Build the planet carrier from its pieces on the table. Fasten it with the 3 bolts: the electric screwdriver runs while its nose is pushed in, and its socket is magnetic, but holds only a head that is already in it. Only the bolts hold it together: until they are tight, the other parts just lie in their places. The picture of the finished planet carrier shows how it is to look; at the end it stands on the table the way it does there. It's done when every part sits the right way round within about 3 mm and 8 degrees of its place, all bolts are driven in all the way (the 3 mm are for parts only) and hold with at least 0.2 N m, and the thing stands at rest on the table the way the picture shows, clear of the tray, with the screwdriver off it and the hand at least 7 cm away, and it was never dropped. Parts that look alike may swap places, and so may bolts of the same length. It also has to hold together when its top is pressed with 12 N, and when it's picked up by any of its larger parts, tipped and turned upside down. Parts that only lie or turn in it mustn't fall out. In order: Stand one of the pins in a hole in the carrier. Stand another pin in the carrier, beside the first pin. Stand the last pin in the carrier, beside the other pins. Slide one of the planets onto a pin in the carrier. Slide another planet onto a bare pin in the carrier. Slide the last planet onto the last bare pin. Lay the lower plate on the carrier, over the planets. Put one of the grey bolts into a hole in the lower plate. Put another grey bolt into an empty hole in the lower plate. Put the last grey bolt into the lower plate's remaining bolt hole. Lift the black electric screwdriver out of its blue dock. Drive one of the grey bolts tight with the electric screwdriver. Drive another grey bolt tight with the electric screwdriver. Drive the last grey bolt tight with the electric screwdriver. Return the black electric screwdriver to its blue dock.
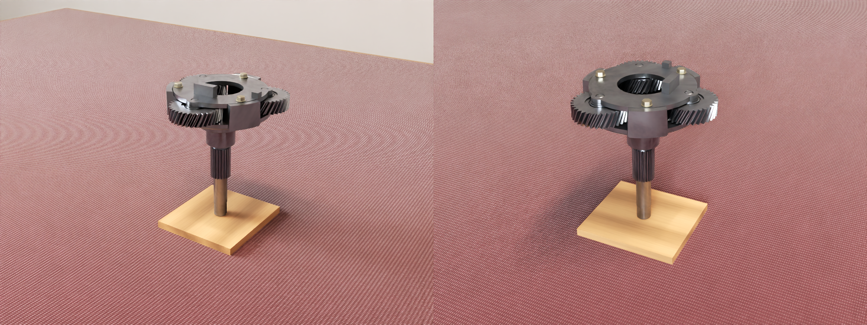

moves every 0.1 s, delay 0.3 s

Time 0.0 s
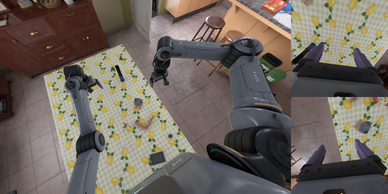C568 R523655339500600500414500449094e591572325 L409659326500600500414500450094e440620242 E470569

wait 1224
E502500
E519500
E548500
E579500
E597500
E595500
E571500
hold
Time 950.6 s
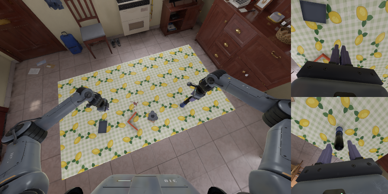C569 R600689323500600500539500592051e624582266 L422703304500600499500501600009e382605250 E500569

R500517500501499500500
R500511500
R500505500500499500500
hold
hold
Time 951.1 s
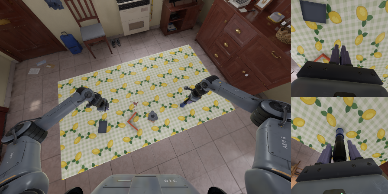C569 R600700323500600500536500593051e621587267 L422703304500600499500501600009e382605250 E500569

R500500500500500500460
R500500500500500500460
R500500500500500500460
hold
R500500500500500500460
R500500500500500500469
hold
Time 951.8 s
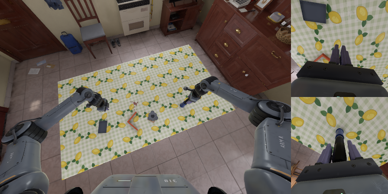C569 R600701323500600500536500593037e620587267 L422703304500600499500501600009e382605250 E500569

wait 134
R500499500 L501500500500500500540
R500496500 L503501499501502499500
R500490500 L506502498502506498500
R500481500 L510505496503510496500
R501473501 L515506495505513495500
R501469501 L517507493506515495500
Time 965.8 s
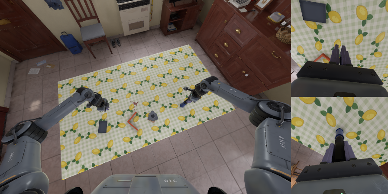C569 R600700323500600500536500593032e621586267 L422703304501600501502499600010e381605249 E500569

R501468500 L518507494506516494500
R500468500 L518508494507517494500
R500468501 L518507494508517494500
R499469501 L518507493508516495500
R499469500 L519507495508516495500
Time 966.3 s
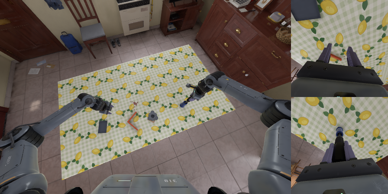C569 R600685323500600500536500593032e627578264 L431706301512599509529488595049e379606244 E500569

R498469499 L519508494508516496500
R494472498500498500500 L518507493509516496500
R485480496500493500500 L518507493510516496500
R476487492500489500500 L517507493510515496500
R467494488500485500500 L518507493510515496500
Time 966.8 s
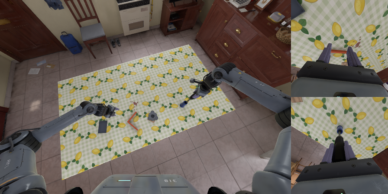C569 R599668322500600500535500594032e630571262 L441711297525595518555471578049e377607239 E500569

R460497486500483500500e491497510 L519507494511515497500
R457499486499482500500 L519506494511515498500
R457500486499481500500e485494516 L518506494512515498500
R458500485500481500500e484492517 L517507493512514498500
R458498485500482501500 L517506492512514498500
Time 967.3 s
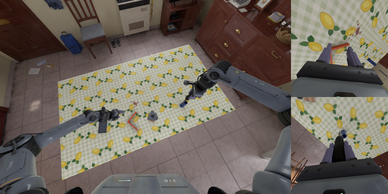C569 R582664317500600500510500599032e626570266 L451715293538589526572454551049e378609235 E500569

R458499485500482501500 L518505494513514498500
R457500485500482500500 L518506494513513498500
R457500484500481500500e473497520 L518507493513513499500e508507499
R458500486500481500500e469489520 L517507493514513499500
R460500487500482500500 L518506494514512499500e509510497
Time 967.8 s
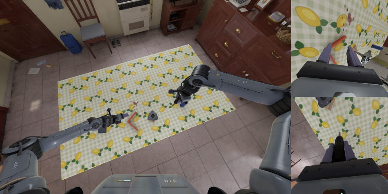C569 R561663309499600500478500597032e619567273 L460717290548581534580444521049e378612233 E500569

R462502486500483500500e470499516 L518507493514512500500
R468505487499486500500 L518507491515512500500
R476504494500490501500 L517505493516511500500
R488508495500495500500 L518506493515510500500
R495505498500498500500 L518505493515510501500
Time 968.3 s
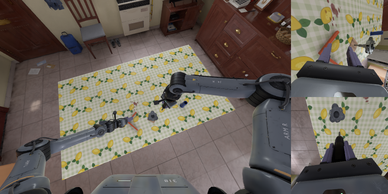C569 R528668299500600500444500583032e591569283 L463725285560569540579442481049e376622232 E500569

L518506494516510501500e511515499
L518506493516510501500
L518505492516509501500
L517505493517508501500
L517506493517508501500
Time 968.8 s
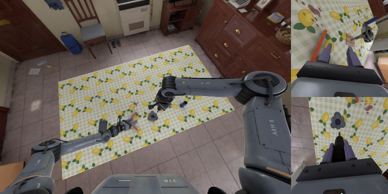C569 R523672298500600499438500578032e588573285 L473729282568556547573453449049e383631231 E500569

R500500500 L517506493517508502500
L517506493517507502500
R500499500 L518506493517506502500
L518505494516506502500
L518505497515505502500
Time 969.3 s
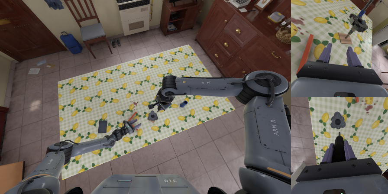C569 R531668299500600499437500578032e596569286 L490728278575542552564476427049e403635228 E500569

L520504503511503501500
L523502508507502501500
L524501513
L521500514
L515500511
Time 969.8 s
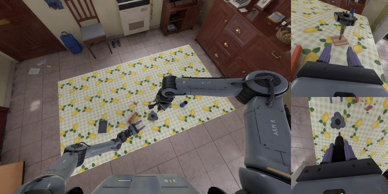C569 R531668298500600499437501578032e596569286 L500731276578530554558497418049e414641226 E500569

L508500507500500500500
L503500503
hold
hold
hold
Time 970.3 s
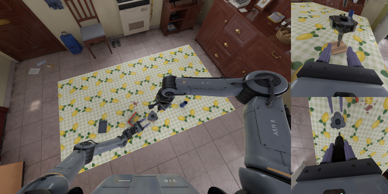C569 R531668299500600499437500578032e596569286 L510731282579529554557500418049e423643229 E500569

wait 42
L500500501500500500487
L502499502
L504498503
L508496506
L511495509
L515496511
L517498512
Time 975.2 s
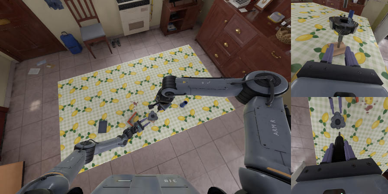C569 R531668298500600499437500578032e596569286 L511730284579529554557500418036e424643230 E500569

L516502513
L516504512
L513504508
L508503505
L503502503
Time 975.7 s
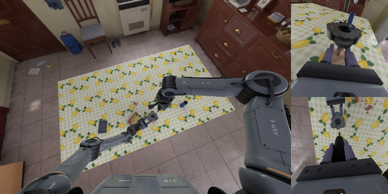C569 R531668299500600499437500578032e596569286 L520730290579529554557500418036e432643233 E500569

hold
hold
hold
hold
hold
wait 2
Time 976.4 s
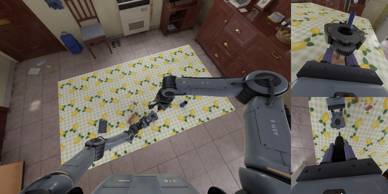C569 R531668299500600499437500578032e596569286 L522731292579529554557500418036e436644233 E500569

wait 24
L501500501500500500464
hold
L500500500
hold
L500500500
hold
hold
hold
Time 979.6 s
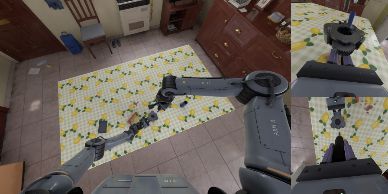C569 R531668298500600499437500578032e596569286 L523731292579529554557500418015e436644233 E500569

hold
hold
hold
hold
hold
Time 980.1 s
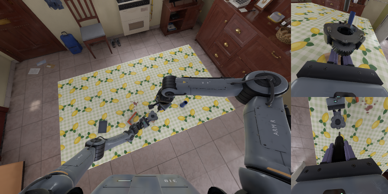C569 R531668298500600499437500578032e596569286 L523731292579529554557500418015e436644233 E500569

hold
hold
hold
hold
hold
